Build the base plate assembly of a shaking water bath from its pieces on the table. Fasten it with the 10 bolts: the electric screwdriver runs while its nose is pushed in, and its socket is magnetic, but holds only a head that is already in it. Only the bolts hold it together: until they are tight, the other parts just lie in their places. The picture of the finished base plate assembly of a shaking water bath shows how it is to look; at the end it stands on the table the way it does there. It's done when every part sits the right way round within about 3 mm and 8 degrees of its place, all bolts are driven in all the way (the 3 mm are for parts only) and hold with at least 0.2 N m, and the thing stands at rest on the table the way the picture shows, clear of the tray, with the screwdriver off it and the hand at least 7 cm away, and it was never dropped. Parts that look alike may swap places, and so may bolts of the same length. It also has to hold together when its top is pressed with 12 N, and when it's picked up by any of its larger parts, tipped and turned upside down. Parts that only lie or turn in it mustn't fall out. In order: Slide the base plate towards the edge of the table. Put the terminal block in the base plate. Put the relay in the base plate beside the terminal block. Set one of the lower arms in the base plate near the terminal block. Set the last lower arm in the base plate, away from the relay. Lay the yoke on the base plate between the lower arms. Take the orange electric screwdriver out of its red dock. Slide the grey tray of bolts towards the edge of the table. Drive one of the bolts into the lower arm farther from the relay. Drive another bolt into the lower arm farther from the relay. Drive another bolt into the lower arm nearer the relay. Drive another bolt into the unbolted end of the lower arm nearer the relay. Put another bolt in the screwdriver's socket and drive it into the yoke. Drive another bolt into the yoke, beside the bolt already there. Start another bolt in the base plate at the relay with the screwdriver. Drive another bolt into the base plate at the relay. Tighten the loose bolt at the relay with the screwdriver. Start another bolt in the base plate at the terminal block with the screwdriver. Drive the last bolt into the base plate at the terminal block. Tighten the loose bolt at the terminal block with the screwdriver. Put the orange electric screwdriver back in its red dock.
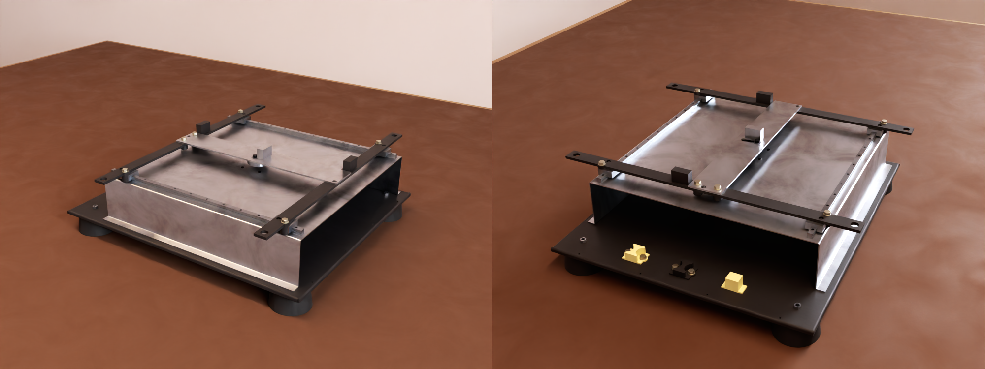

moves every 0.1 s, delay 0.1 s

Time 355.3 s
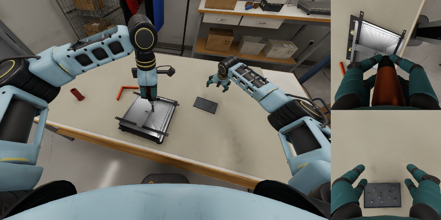C556 R584629380520591537588499452088t519448631i519552631m481552631r481448631e596575287 L485589324498600496499496400013t519515630i519486630m481495630r481505629e416550298 E500555

Li507541467
Li507541467
Li507541467
Li507541467
Li507541467
Li507541467
Li507541467
Li507541467
Li507541467
Li507541467
Li507541467
Li507541467
Lt498473484i507541467
Li507541467
Li507541467
Li507541467
Li507541467
Li507541467
Li507541467
Li507541467
Li507541467
Li508541467
Li508541467
Li508541467
Li508541467
R498503499 Li508541467
